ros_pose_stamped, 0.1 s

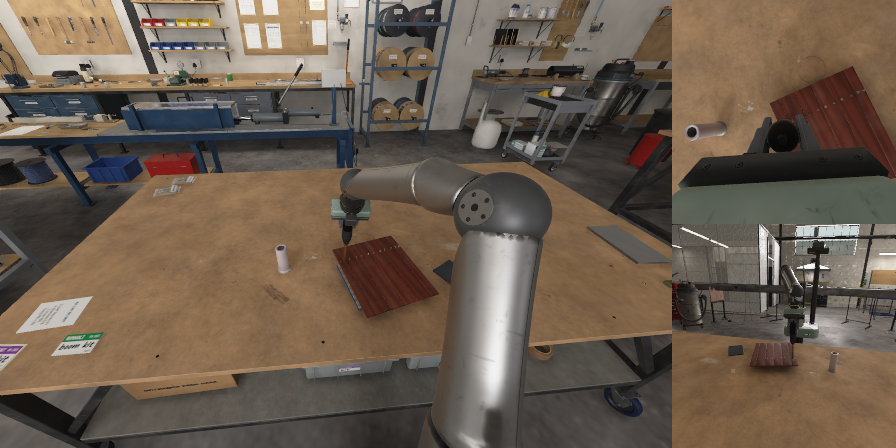R 676 42 963, 46 0 -89, -8 -100 -4, 33. Base. Camera 19 142 1456, 80 -7 -60, -9 -100 0
pose: {position: {x: 0.6762, y: 0.0420, z: 0.9625}, orientation: {x: -0.971, y: 0.044, z: -0.234, w: 0.012}}
gripper: {position: 0.0333}
base: {forward: 0.0000, left: 0.0000, turn_left: 0.000}

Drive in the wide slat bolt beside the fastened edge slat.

pose: {position: {x: 0.6781, y: 0.0468, z: 0.9606}, orientation: {x: -0.975, y: 0.040, z: -0.221, w: -0.002}}
gripper: {position: 0.0013}
base: {forward: 0.0000, left: -0.0002, turn_left: 0.000}
